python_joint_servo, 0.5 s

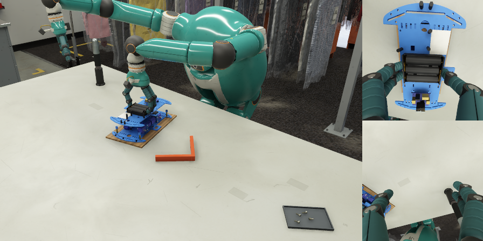R joints 119 81 -72 65 106 -105 131, 578 -405 209, -6 13 -99, -44 -89 -9, 122, tips 0 -70 145, 12 69 147, -12 69 146. L joints 119 44 -75 85 -85 92 -8, 555 46 95, 0 0 -100, 27 -96 0, 71, tips 0 44 145, 12 -44 147, -12 -44 147. Torso joints 349. Base. Camera 1278 932 651, -64 -60 -48, -68 73 0
right.servo_j([2.082, 1.405, -1.263, 1.130, 1.849, -1.837, 2.281])
right.gripper.move(0.122)
right.move_thumb(0.000, -0.070, 0.145)
right.move_index(0.012, 0.069, 0.147)
right.move_middle(-0.012, 0.069, 0.146)
left.servo_j([2.069, 0.775, -1.300, 1.477, -1.489, 1.601, -0.131])
left.gripper.move(0.071)
left.move_thumb(0.000, 0.044, 0.145)
left.move_index(0.012, -0.044, 0.147)
left.move_middle(-0.012, -0.044, 0.147)
torso.move(0.349)
base.move(0.000, 0.000, 0.000)

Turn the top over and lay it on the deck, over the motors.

right.servo_j([2.052, 1.529, -1.294, 1.176, 1.733, -1.789, 2.164])
right.move_middle(-0.012, 0.070, 0.146)
left.servo_j([2.049, 0.769, -1.309, 1.477, -1.502, 1.585, -0.131])
left.gripper.move(0.056)
left.move_thumb(0.000, 0.013, 0.139)
left.move_index(0.012, -0.017, 0.142)
left.move_middle(-0.012, -0.019, 0.143)
torso.move(0.352)
